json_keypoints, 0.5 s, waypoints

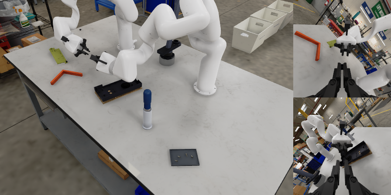R 428 -251 159, 0 100 -2, 71 -1 -71, 11. L 430 -136 154, 0 -99 -11, -68 -8 73, 5. Camera 1011 800 818, -54 -52 -66, -70 72 0
{"right": {"points": [428.1, -370.7, 161.2, 417.1, -250.5, 169.8, 439.1, -251.0, 147.8]}, "left": {"points": [429.9, -16.8, 167.2, 421.3, -137.1, 163.2, 438.2, -135.1, 144.8]}}

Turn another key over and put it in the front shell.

{"right": {"points": [421.4, -477.0, 175.4, 409.8, -358.3, 155.1, 431.6, -363.8, 133.9]}, "left": {"points": [439.3, 9.3, 201.1, 433.9, -88.4, 130.9, 444.2, -77.5, 117.7]}}
